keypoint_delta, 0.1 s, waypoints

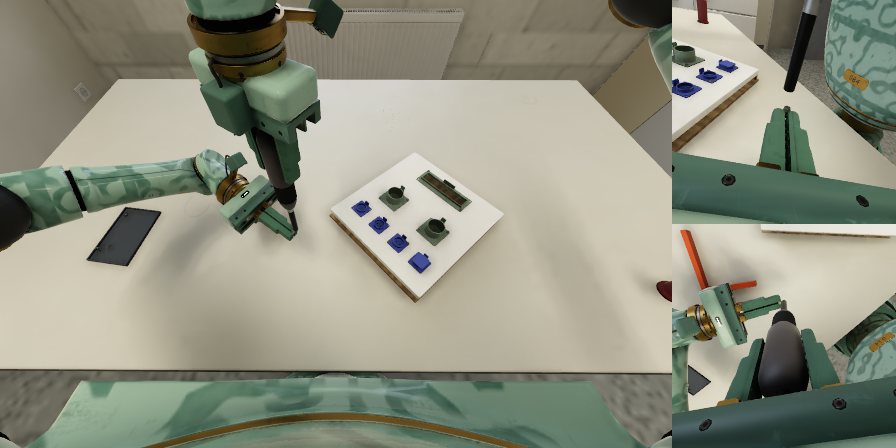R -73 221 225, 0 100 0, 82 0 -57, 34. L -90 406 235, 81 19 -56, -57 0 -82, 2. Base. Head 0 58. Camera 511, 0 85 53, 100 0 0

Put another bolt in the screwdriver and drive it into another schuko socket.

R500499501528500479472500518 L500499501501501503496501496 B500500500 E501500
